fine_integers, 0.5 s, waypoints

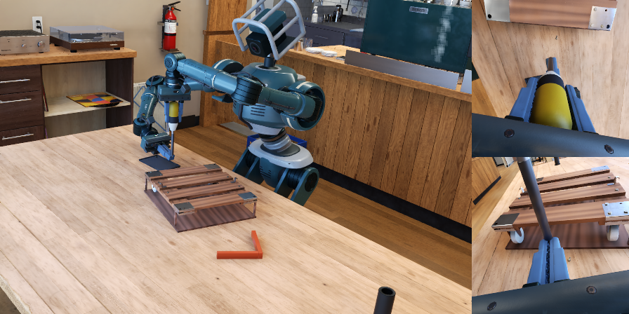R 419 -90 90, 0 96 -28, 100 0 1, 2. L 418 -81 240, 0 0 -100, 92 -38 0, 35. Base. Camera 1506 1363 803, -65 -66 -36, -73 68 8
41903,-8965,9047,-14134,-14137,-10703,184,41832,-8125,24036,-26128,-17428,82,3500,0,0,0

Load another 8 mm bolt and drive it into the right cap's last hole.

41898,-8967,9136,-14115,-14115,-10723,1184,41807,-8124,24011,-26122,-17428,110,0,6,4,1
